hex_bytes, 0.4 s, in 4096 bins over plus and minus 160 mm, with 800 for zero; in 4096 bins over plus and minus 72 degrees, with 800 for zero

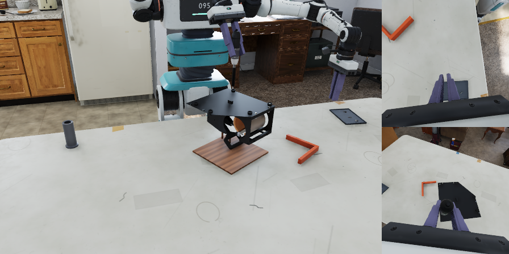R 163 315 1159, 27 84 -48, -88 0 -48, 30. L 606 543 1298, -5 100 -1, -19 0 98, 11. Base. Camera 659, 0 47 88, 100 0 0

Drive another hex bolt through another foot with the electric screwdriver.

800800800800800800FE35098969757A2880B5DEA8800800800
